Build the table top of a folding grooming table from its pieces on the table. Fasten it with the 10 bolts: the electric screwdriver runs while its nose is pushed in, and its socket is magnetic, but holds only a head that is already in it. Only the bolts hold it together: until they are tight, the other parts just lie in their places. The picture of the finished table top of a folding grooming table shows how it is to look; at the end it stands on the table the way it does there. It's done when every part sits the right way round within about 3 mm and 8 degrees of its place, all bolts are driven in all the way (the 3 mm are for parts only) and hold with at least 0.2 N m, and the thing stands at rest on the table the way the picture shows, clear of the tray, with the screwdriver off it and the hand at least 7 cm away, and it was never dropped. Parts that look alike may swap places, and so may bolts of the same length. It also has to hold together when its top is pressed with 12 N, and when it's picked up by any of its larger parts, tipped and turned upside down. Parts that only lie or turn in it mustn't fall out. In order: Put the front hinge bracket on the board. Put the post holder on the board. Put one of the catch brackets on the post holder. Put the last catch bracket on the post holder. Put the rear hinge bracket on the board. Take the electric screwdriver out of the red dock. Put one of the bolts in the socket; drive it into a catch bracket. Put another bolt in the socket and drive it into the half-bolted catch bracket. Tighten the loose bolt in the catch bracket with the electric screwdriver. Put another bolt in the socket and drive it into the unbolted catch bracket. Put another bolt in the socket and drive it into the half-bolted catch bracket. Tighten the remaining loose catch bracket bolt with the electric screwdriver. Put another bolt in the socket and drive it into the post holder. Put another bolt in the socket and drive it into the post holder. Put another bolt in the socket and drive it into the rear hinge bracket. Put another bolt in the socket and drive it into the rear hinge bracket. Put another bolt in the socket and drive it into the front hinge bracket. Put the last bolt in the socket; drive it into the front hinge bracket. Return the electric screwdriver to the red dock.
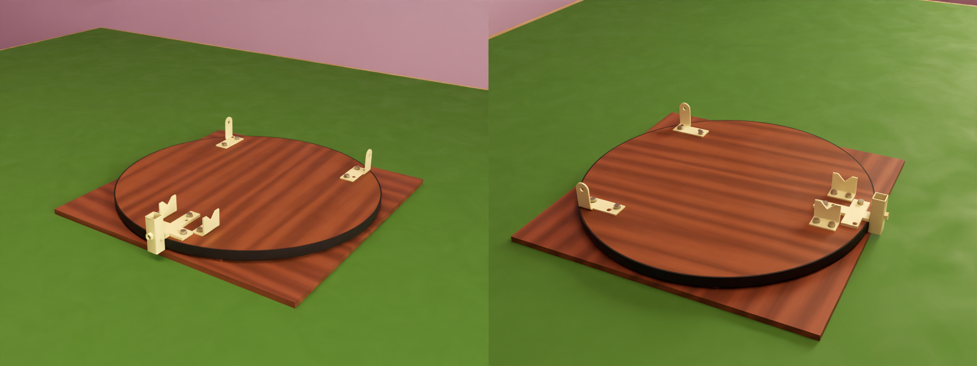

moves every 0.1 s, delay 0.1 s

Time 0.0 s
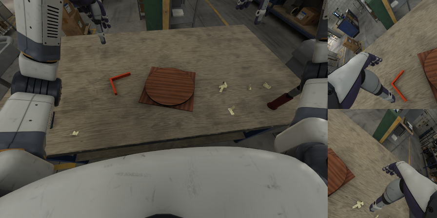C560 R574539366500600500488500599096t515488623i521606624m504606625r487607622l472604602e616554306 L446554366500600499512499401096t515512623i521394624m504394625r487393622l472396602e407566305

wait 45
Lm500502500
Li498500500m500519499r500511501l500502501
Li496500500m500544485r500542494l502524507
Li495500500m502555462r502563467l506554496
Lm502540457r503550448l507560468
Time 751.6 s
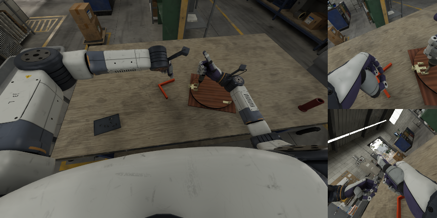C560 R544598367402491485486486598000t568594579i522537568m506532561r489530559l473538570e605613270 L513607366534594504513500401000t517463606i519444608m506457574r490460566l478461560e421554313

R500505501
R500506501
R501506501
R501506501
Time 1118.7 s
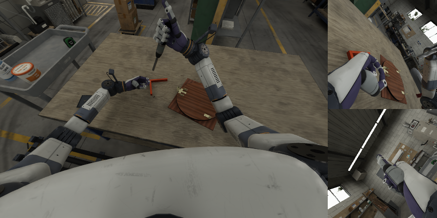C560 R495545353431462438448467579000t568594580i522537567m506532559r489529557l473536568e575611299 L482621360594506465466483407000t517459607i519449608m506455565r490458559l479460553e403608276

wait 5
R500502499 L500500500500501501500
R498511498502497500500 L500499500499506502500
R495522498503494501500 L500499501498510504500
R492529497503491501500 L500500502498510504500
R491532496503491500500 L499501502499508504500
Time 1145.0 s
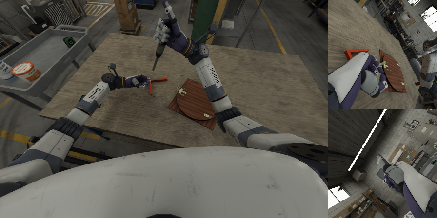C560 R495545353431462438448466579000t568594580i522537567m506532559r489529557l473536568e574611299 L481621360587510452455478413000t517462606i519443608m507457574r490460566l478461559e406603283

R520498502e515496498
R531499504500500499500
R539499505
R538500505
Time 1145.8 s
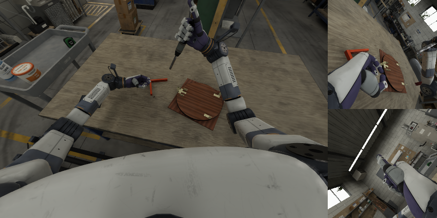C560 R518546356431462439448467579000t568594580i522537567m506532559r489529557l473536568e586609296 L481622360587510452455478413000t517462606i519443608m507457574r490460566l478461559e406603283

Re498502500
hold
hold
hold
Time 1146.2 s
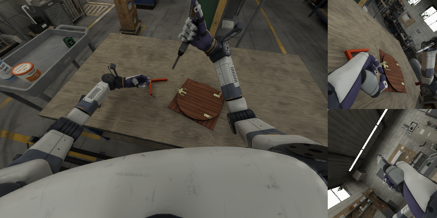C560 R520546356431462439448467579000t568594580i522537567m506532559r489529557l473536568e586609296 L481622360587510452455478413000t517462606i519443608m507457574r490460566l478461559e406603283

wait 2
Lt501499500i500499501
Lt505494500i499491509m500500499
Lt510480497i501473515m499500498r500501498
R500499500 Lt514467489i505460513m500502494r500501495l500501498
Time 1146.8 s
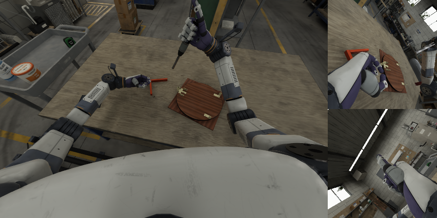C560 R520545356431462438448467579000t568594580i522537567m506532559r489529557l473536568e586609296 L481621360587510452455478413000t519461606i518441611m507457574r490460566l478461559e406603283

Lt510471490i509462505m499503491r500502494l500500498
Lt505480491i509476499l500501496
Lt502493498i506488497r500501497
Lt501494497
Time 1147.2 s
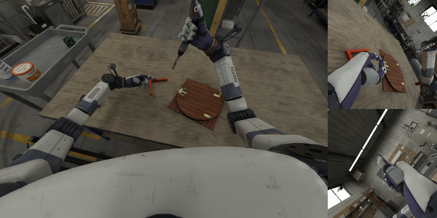C560 R520545356431462438448467579000t568594580i522537567m506532559r489529557l473536568e586609296 L481621360587510452455478413000t532428597i526395623m506459565r491462561l478462557e406603283

hold
hold
hold
hold
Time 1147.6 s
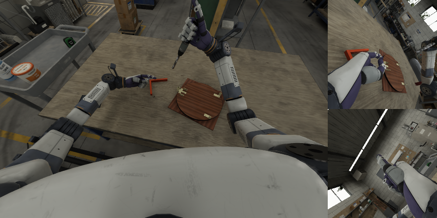C560 R520545356431462438448467579000t568594580i522537567m506532559r489529557l473536568e586609296 L481621360587510452455478413000t533422594i529391621m505460564r491462559l478462555e406603283

hold
L500500499500500501500
L500500497503501507500
L499500494506501515500e482486499
L499500490509501523500
L499501487511501528500
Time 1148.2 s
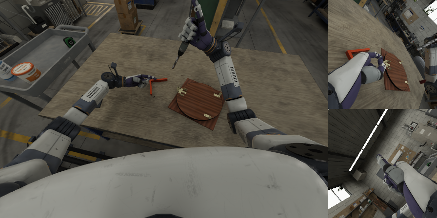C560 R520545356431462438448467579000t568594580i522537567m506532559r489529557l473536568e586609296 L481622359585521452456477413000t533422594i529391621m505460564r491462559l478462555e402601283

L501501486513501531500
L501501486513501531500
L502502485513502532500
L502503484513502532500
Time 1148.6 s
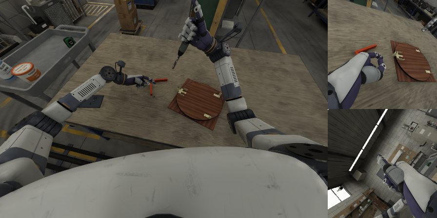C560 R520546356431462438448467579000t568594580i522537567m506532559r489529557l473536568e586609296 L481625353567561458465476409000t533422594i529391621m505460564r491462559l478462555e392589283

L502503484513502532500
L502504485513501532500
L502505486513501532500e512483520
L502506487512501530500
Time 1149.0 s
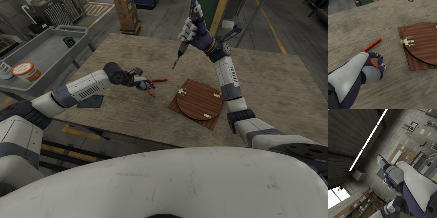C560 R520546356431462438448467579000t568594580i522537567m506532559r489529557l473536568e586609296 L480627347532590471473479406000t533422594i529391621m505460564r491462559l478462555e390580288

L501513490510501524500
L501522493507501516500
L500527497503501508500
L500527499
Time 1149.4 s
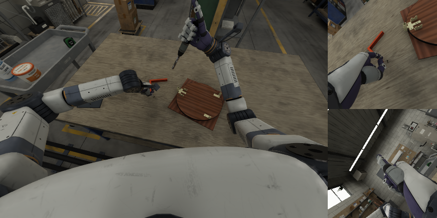C560 R520546356431462438448467579000t568594580i522537567m506532559r489529557l473536568e585610296 L479633344499599485478486403000t533422594i529391621m505460564r491462559l478462555e396578294

L500521499
L500514499
L500508499
hold
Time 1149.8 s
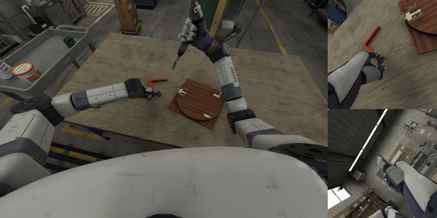C560 R520546356431462438448467579000t568594580i522537567m506532559r489529557l473536568e586609296 L479642343497599486478485404000t533422594i529391621m505460564r491462559l478462555e398582293

hold
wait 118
L500500501
L500502503
L500503504
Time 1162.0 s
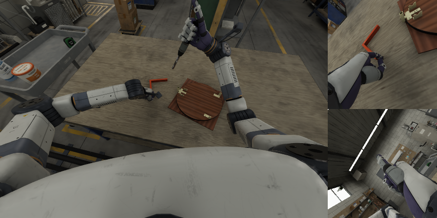C560 R520546356431462438448467579000t568594580i522537567m506532559r489529557l473536568e586609296 L479643344497599486478485404000t533422594i529391621m505460564r491462559l478462555e398583293

L500504504
L500503503
hold
hold
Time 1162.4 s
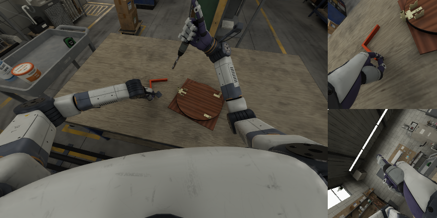C560 R520546356431462438448467579000t568594580i522537567m506532559r489529557l473536568e586609296 L479644345497599486478485404000t533422594i529391621m505460564r491462559l478462555e399583294

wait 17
L500500500
L500502500
L500503500
L500504500
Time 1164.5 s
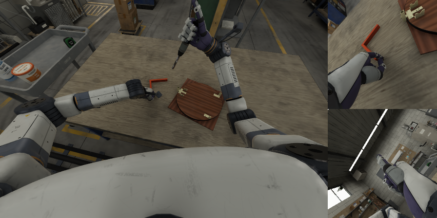C560 R520546356431462438448467579000t568594580i522537567m506532559r489529557l473536568e586609296 L479644345497599486478485404000t533422594i529391621m505460564r491462559l478462555e399583294

L500504500
L500504500e500499502
L500500500
Li500501501
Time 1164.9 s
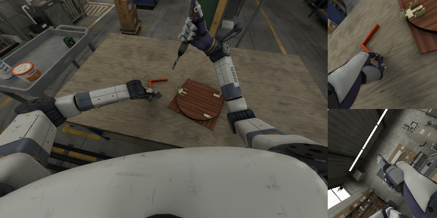C560 R520545356431462438448467579000t568594580i522537567m506532559r489529557l473536568e586609296 L479645346497599486478486403000t533422594i529389621m505460564r491462559l478462555e399583294

hold
hold
hold
L500500499i500501500
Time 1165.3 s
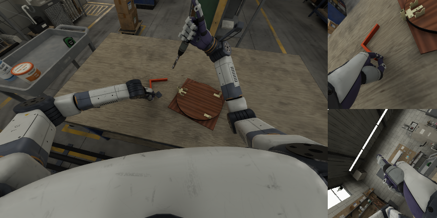C560 R520545356431462438448467579000t568594580i522537567m506532559r489529557l473536568e586609296 L479645346497599486478486404000t533422594i529390621m505460564r491462559l478462555e399583294

hold
hold
hold
hold
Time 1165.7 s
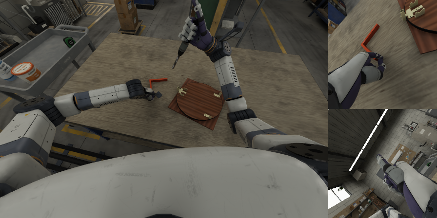C560 R520545356431462438448467579000t568594580i522537567m506532559r489529557l473536568e586609296 L479645345497599486478486404000t533422594i529390621m505460564r491462559l478462555e399583294

hold
hold
hold
hold
hold
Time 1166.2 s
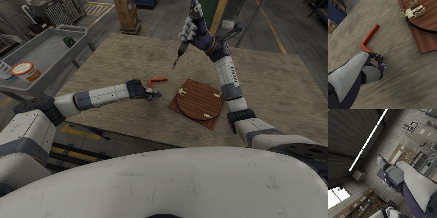C560 R520545356431462438448467579000t568594580i522537567m506532559r489529557l473536568e586609296 L479645345497599486478486404000t533422594i529390621m505460564r491462559l478462555e399583294

hold
hold
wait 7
Li500500501
hold
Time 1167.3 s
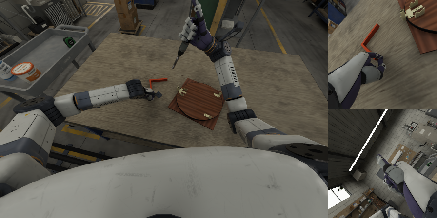C560 R520545356431462438448467579000t568594580i522537567m506532559r489529557l473536568e586609296 L479645345497599486478486404000t533422594i529390621m505460564r491462559l478462555e399583294

hold
Li500499500
Li500499500
hold
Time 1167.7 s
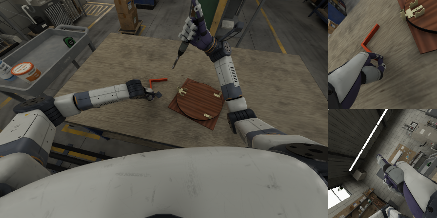C560 R520545356431462438448467579000t568594580i522537567m506532559r489529557l473536568e586609296 L479645345497599486478486404000t533422594i529390622m505460564r491462559l478462555e399583294

Li500501500
Li500500499
Li500501499
Li500499499
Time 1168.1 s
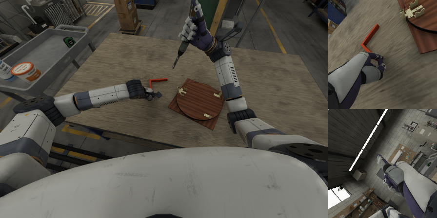C560 R520545356431462438448467579000t568594580i522537567m506532559r489529557l473536568e586609296 L479645345497599486478486404000t533422594i529390622m505460564r491462559l478462555e399583294

Li500500499
hold
Li500501500
hold
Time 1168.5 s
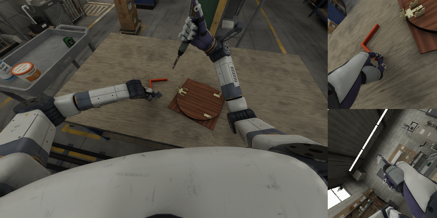C560 R520545356431462438448467579000t568594580i522537567m506532559r489529557l473536568e586609296 L479645345497599486478486404000t533422594i529390621m505460564r491462559l478462555e399583294

Li500502501
hold
hold
hold
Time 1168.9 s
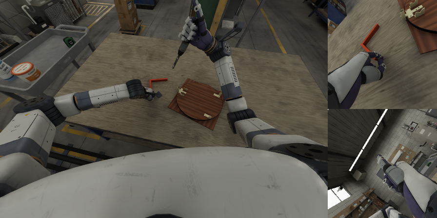C560 R520545356431462438448467579000t568594580i522537567m506532559r489529557l473536568e586609296 L479645345497599486478486404000t533422594i529391621m505460564r491462559l478462555e399583294

hold
hold
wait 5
Li500500501
hold
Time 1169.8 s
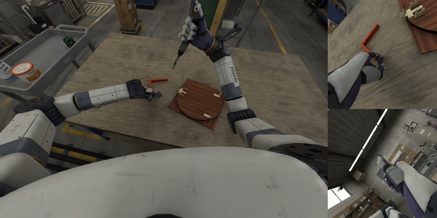C560 R520545356431462438448467579000t568594580i522537567m506532559r489529557l473536568e586609296 L479645345497599486478486404000t533422594i529391621m505460564r491462559l478462555e399583294

hold
Li500499500
Li500501500
hold
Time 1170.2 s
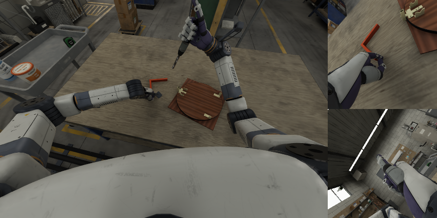C560 R520545356431462438448467579000t568594580i522537567m506532559r489529557l473536568e586609296 L479645345497599486478486404000t533422594i529390622m505460564r491462559l478462555e399583294

hold
Li500499500
Li500499500
hold
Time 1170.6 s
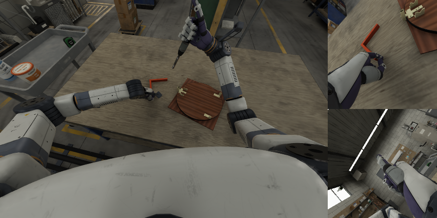C560 R520545356431462438448467579000t568594580i522537567m506532559r489529557l473536568e586609296 L479645345497599486478486404000t533422594i529390622m505460564r491462559l478462555e399583294

Li500499499
hold
hold
Li500501500
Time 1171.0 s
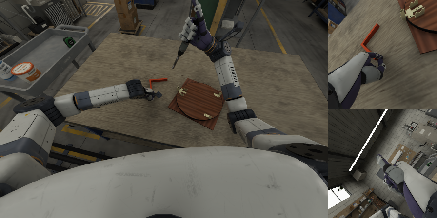C560 R520545356431462438448467579000t568594580i522537567m506532559r489529557l473536568e586609296 L479645345497599486478486404000t533422594i529389621m505460564r491462559l478462555e399583294

hold
Li500502501
hold
hold
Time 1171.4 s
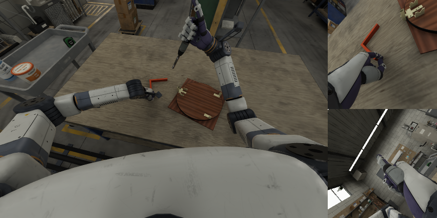C560 R520545356431462438448467579000t568594580i522537567m506532559r489529557l473536568e586609296 L479645345497599486478486404000t533422594i529390621m505460564r491462559l478462555e399583294

hold
hold
hold
hold
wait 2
